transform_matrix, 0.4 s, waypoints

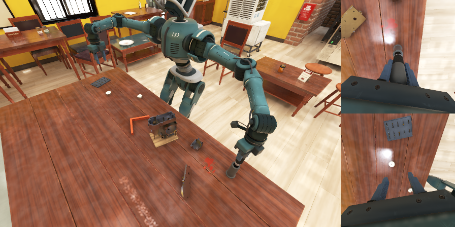R 466 -353 264, -1 0 -100, -94 -33 1, 52. L 345 730 179, 0 0 -100, -97 26 0, 30. Base. Camera 806 777 766, -48 -53 -70, -74 67 1
right matrix: 0.332 -0.943 -0.009 0.466 -0.943 -0.332 0.001 -0.353 -0.003 0.008 -1.000 0.264; gripper: 0.052
left matrix: -0.257 -0.967 -0.005 0.345 -0.967 0.256 0.001 0.730 0.000 0.005 -1.000 0.179; gripper: 0.030
base: 0.000 0.000 0.000

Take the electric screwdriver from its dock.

right matrix: 0.798 -0.602 -0.034 0.458 -0.602 -0.798 -0.018 -0.387 -0.016 0.035 -0.999 0.224; gripper: 0.031
left matrix: -0.257 -0.966 -0.003 0.347 -0.966 0.257 0.001 0.725 0.000 0.003 -1.000 0.252; gripper: 0.000
